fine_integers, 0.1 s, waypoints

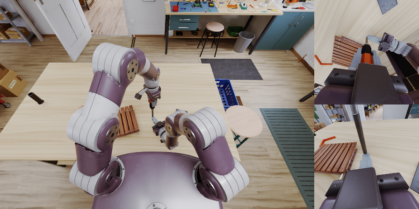R 436 35 881, 82 49 -28, 52 -86 0, 0. L 449 40 1066, -1 1 -100, -83 -56 0, 31. Base. Camera 14 2 1700, 55 1 -83, 2 -100 0
43622,3536,88110,-22069,-6154,-16484,0,44936,3958,106595,-27702,14765,227,3073,0,0,0

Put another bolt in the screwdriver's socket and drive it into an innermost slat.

43613,3507,88142,-22154,-6207,-16469,31,44887,3956,106738,-30222,8614,243,0,15,-77,-1
